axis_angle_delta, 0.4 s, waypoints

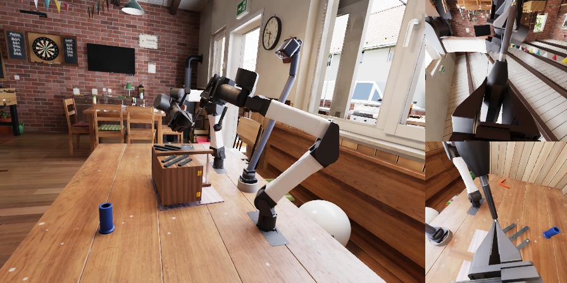R 302 21 325, -25 86 -45, 89 38 24, 1. L 256 52 439, 35 -92 17, 89 39 25, 34. Camera 474 923 483, -28 -93 -24, -96 27 7

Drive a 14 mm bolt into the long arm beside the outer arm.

right position: -0.1 0.1 0.1; rotation: 0.79 0.39 0.47 0.4; gripper: 0.1
left position: -0.1 0.0 0.1; rotation: -0.81 0.16 -0.56 0.5; gripper: 2.3
